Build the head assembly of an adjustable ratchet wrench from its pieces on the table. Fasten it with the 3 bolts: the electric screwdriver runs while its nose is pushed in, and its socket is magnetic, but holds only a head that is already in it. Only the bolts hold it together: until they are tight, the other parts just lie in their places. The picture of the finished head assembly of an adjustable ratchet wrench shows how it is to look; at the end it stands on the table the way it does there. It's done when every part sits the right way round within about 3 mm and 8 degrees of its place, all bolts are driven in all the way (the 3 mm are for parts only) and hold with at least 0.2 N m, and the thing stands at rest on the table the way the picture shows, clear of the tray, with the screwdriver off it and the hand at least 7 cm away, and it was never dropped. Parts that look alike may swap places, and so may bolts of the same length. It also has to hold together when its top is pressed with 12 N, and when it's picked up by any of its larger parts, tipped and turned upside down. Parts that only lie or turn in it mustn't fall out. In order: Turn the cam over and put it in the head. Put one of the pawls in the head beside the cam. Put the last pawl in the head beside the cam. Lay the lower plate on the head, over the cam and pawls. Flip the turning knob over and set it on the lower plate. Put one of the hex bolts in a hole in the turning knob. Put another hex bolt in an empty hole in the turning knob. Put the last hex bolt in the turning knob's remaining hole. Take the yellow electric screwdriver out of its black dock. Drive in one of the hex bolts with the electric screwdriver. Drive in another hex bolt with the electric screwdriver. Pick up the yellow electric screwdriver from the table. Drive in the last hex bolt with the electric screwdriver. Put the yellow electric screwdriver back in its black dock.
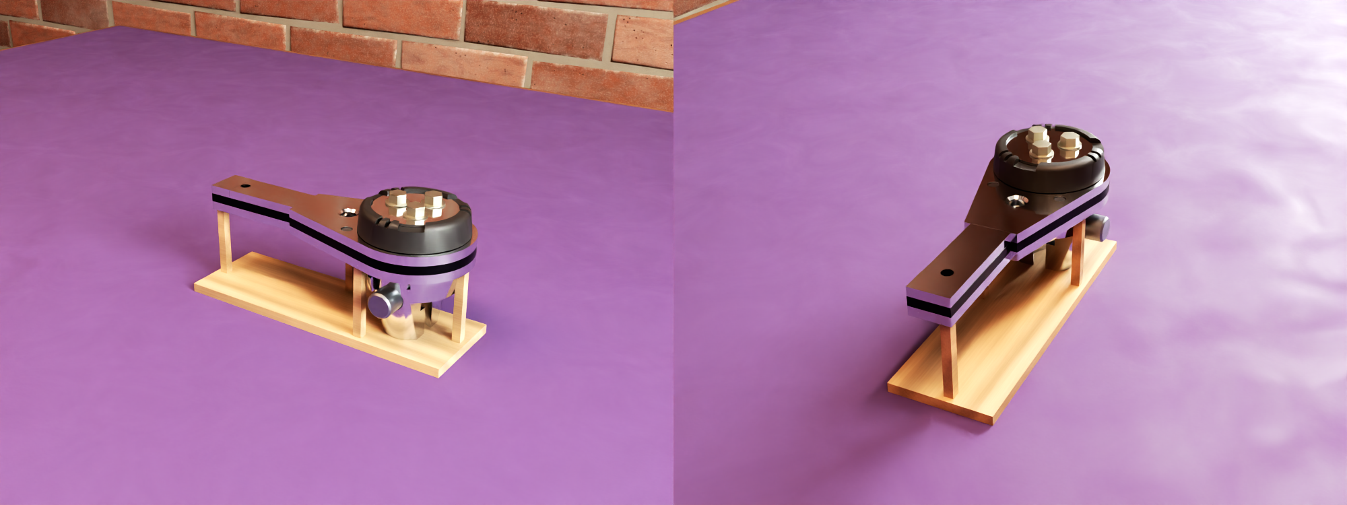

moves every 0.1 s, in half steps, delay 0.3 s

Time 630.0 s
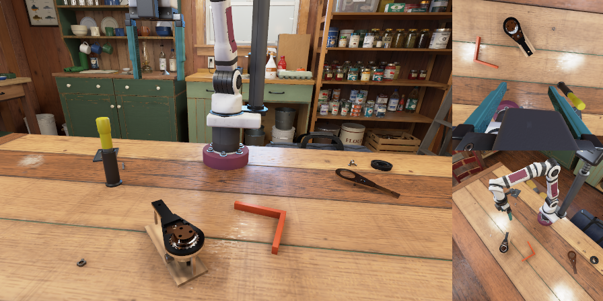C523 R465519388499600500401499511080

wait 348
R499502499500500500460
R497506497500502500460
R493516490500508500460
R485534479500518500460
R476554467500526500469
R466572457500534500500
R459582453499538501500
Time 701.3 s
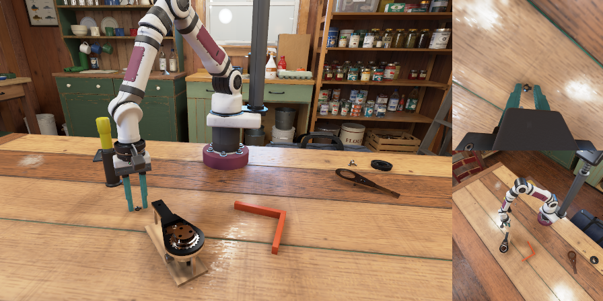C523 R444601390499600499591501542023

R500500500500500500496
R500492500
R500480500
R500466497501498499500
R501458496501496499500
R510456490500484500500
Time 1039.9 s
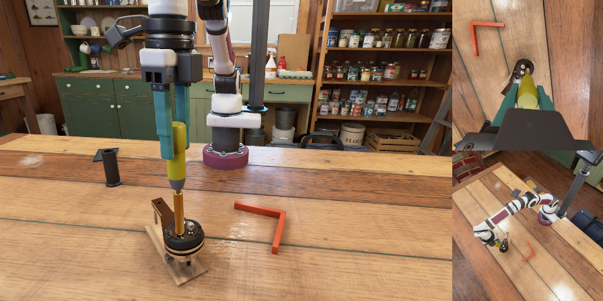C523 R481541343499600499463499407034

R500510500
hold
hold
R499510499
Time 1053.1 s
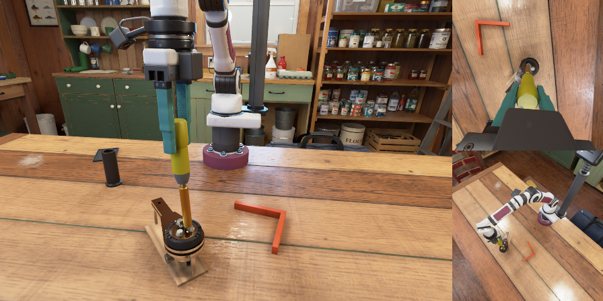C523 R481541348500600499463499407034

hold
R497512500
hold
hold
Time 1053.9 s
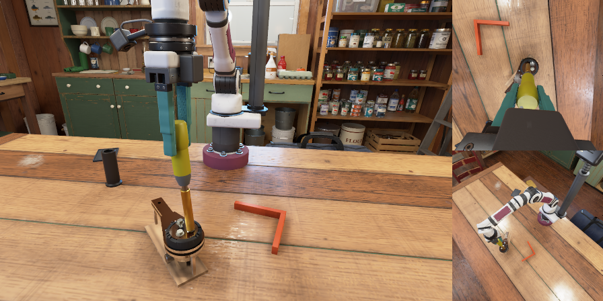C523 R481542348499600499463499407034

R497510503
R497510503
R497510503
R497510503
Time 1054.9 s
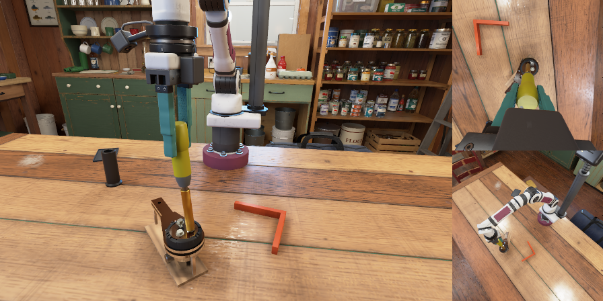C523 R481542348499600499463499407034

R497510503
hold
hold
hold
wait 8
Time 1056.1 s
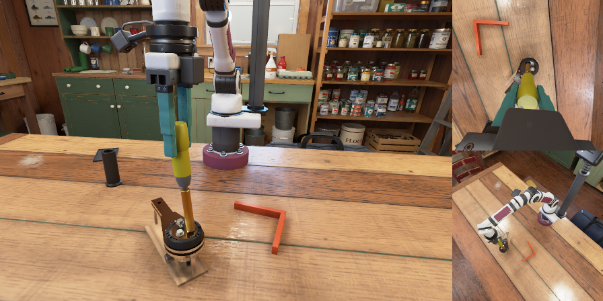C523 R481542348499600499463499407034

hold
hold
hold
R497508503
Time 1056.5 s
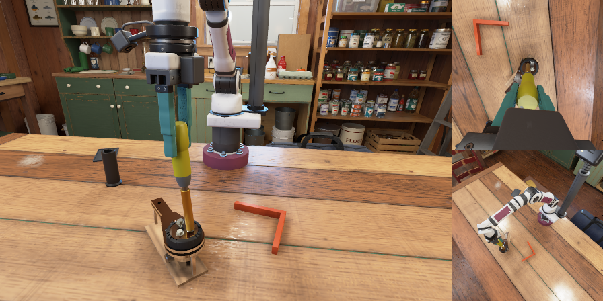C523 R481542348499600499463499407034

R497502503
R497488503
R497476503
R496464501
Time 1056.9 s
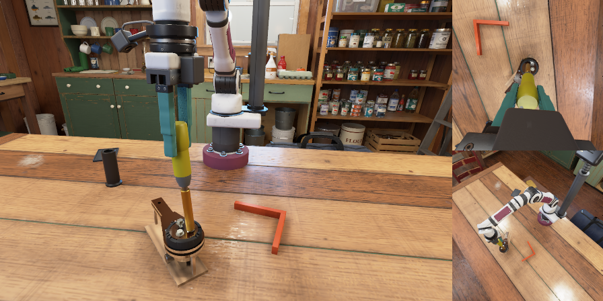C523 R481542348499600499463499407034

R491456506499502501500
R482466521500506500500
R466476539500512500500
R447484558500518500500
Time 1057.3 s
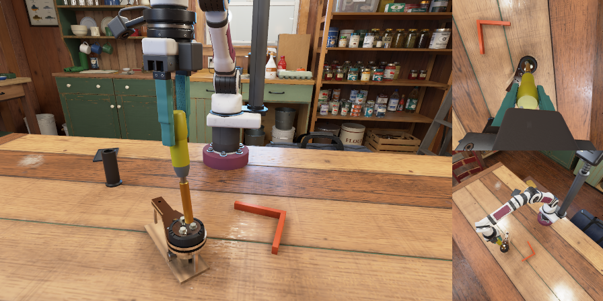C523 R480537348499600500462499407034

R433488575501522499500
R426490582503524500500
R423490584503526500500
R423492587503526500500
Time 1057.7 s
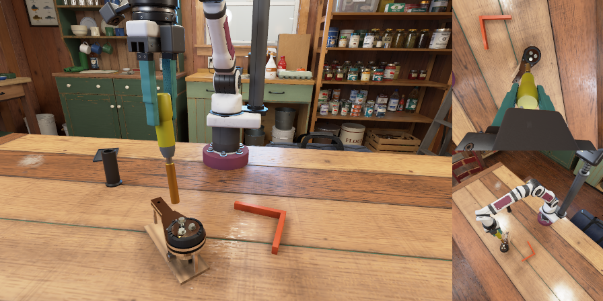C523 R473532356499600499455499411034

R423496587503526500500
R425498586501526501500
R425500586503526503500
R425502586504526501500
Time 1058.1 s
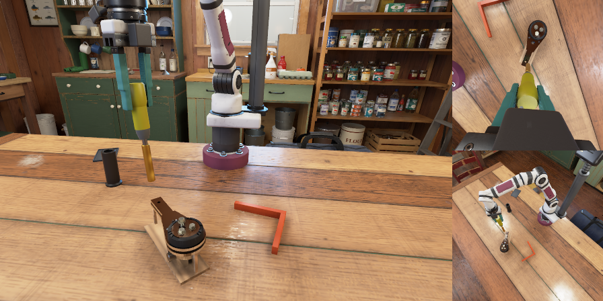C523 R455531376500600499438499422034

R425504586503526500500
R425504586501526501500
R423506587501526501500
R422508586503526500500
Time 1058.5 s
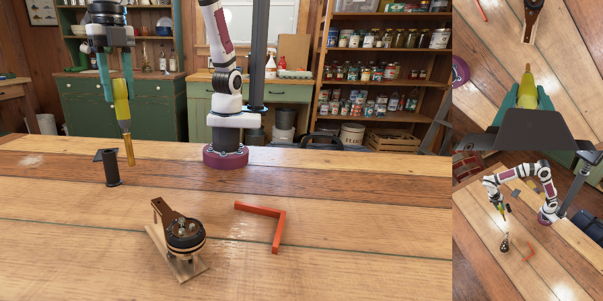C523 R439531394500600500424500435034

R425510583503526500500
R435508573501522501500
R447506558501516501500
R466504537501510501500
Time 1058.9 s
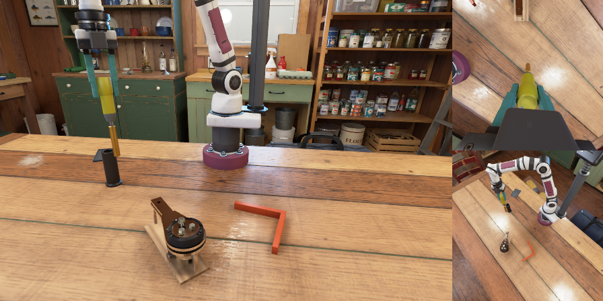C523 R423533413501600500413501451034

R482502518501506501500
hold
R499500501
hold
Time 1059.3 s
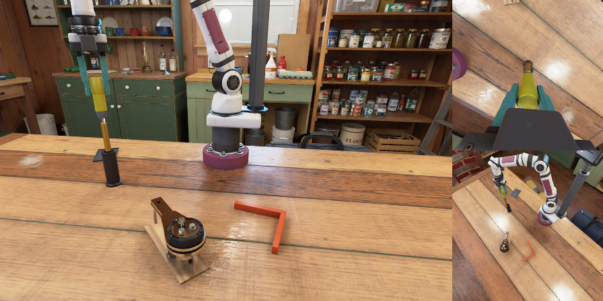C523 R414534423500600500408500460034

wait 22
R500500500
R499506501
R499512501
R499518501
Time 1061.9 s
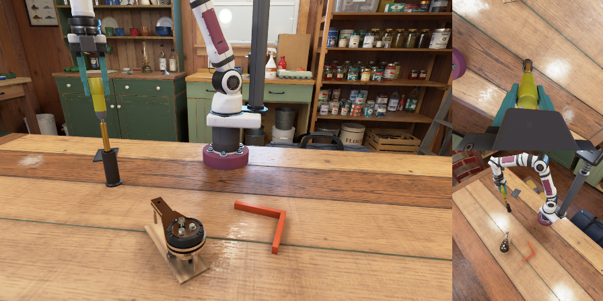C523 R414534424500600501408500461034

R500526500
R501544499
R503568500
R499500499500500500500
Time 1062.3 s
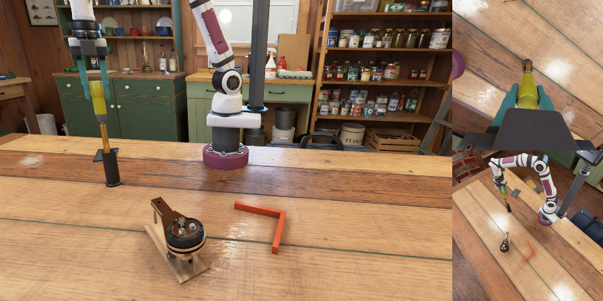C523 R413537424500600500408500461034

hold
R500502500
hold
hold
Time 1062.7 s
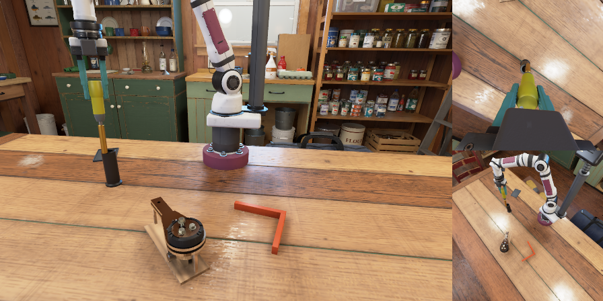C523 R413536423497600498408497461034

hold
R501506499501500499520
hold
hold
hold
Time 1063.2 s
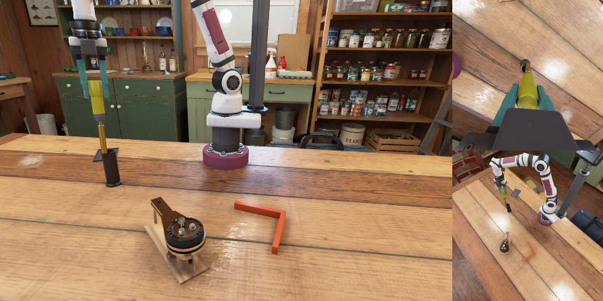C523 R413536423497600498408497461034

hold
hold
hold
hold
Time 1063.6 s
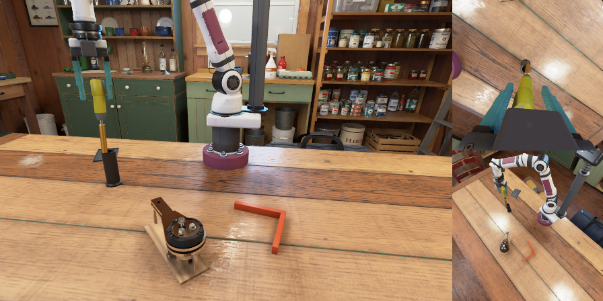C523 R413537423498600499408498460054

R500498500
R500494500
R500484500
R500470500
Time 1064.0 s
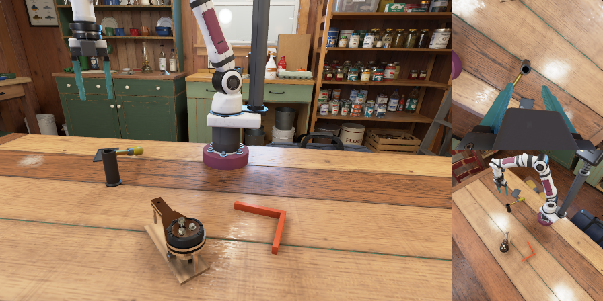C523 R413537423498600499408498461054

R500460500
R500454500
R500452500
R500452500
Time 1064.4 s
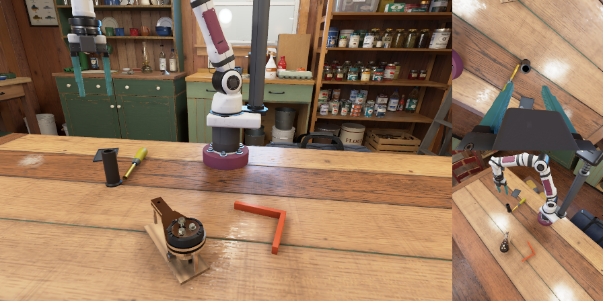C523 R413533423498600499408498461054

R500460500
R500474500
R500488500
R500496500
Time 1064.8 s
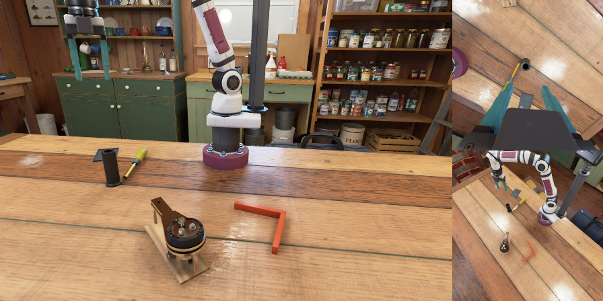C523 R413524423498600499408498461054

hold
hold
hold
hold
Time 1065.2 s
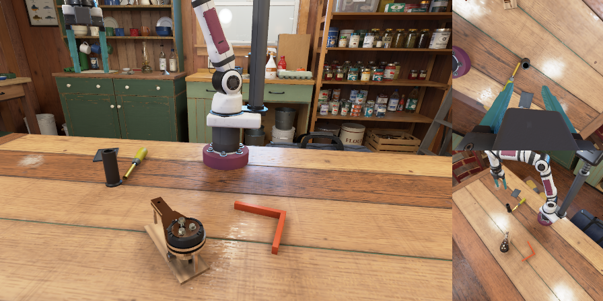C523 R413519423498600499408498461054

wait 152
R500502500499502499500
R500504503497504500500
R501508507496512499500
R504518513494528494500
R506530520490544490500
R508540525487556487500
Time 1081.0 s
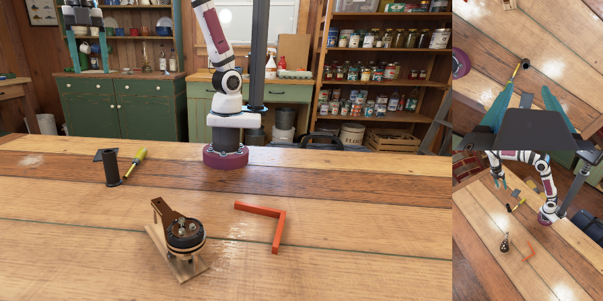C523 R413520424498600498408498462054

R507544530486564486500
R507546530486566483500
R507546530487566479500
R506546531487566479500
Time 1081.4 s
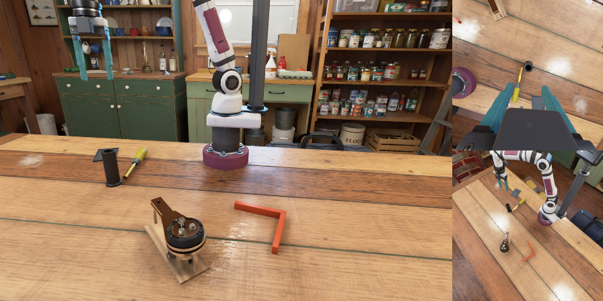C523 R414526428503600491400502491054

R507546533489566477500
R507546533490566476500
R506546531492566475500
R506546531490564473500
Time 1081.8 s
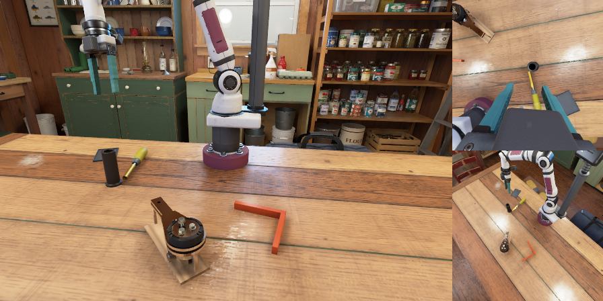C523 R415536434509597477409517538054

R506544531489564472500
R504544530490564470500
R504544530492560469500
R506546531490560467500
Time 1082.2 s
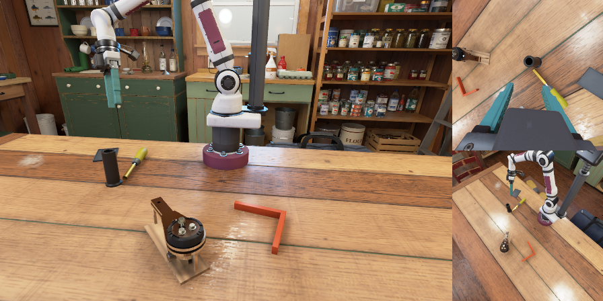C523 R417546441512592463442536573054

R506546531490560465500
R506544531489558463500
R506542531490556462500
R507544533490556462500
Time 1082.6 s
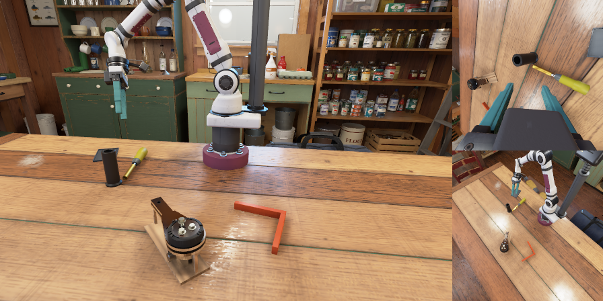C523 R418556447513585450490552585054

R506546531489554460500
R506546531489552458500
R504546530489552458500
R503546531487550456500
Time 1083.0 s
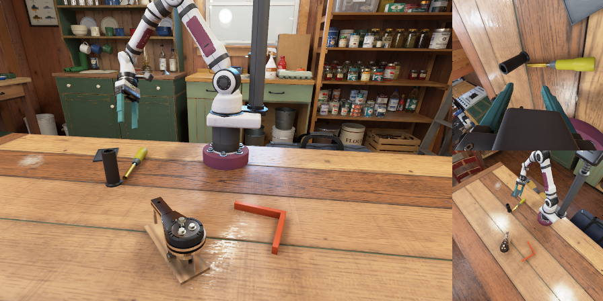C523 R419565454512577437541554574054

R501546533488548453500
R501546533488546453500
R501544530487544456500
R503540528486540458500
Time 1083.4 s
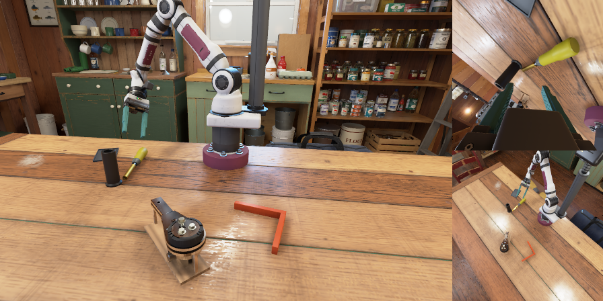C523 R420575461508566426580541545054

R503534523487532465500
R501524516493520476500
R500520508497512486500
R500524506
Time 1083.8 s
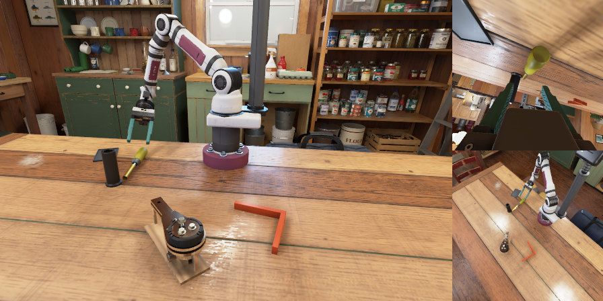C523 R421585467503555417598513512054

R500524503
hold
hold
R500500500
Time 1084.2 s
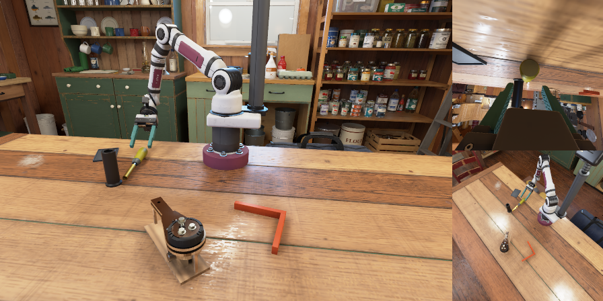C523 R421590470501551414600501501054

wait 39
R500502500
R500504500
R500510500
R500520497500502500500
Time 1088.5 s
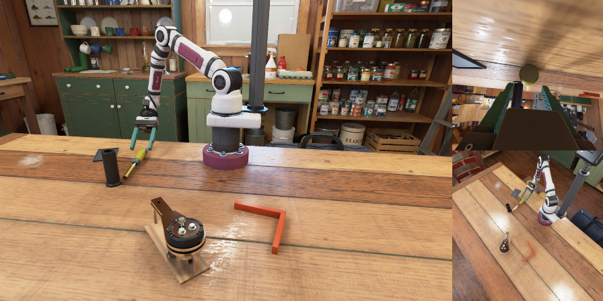C523 R421592470501552414600501501054

R500526497
R500528500
R499524501
R499516499
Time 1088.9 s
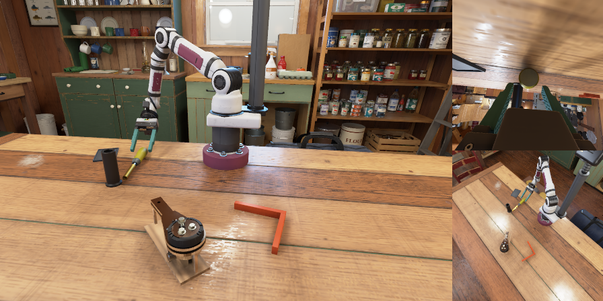C523 R421593470501552414600501501054

R499508499
hold
hold
hold
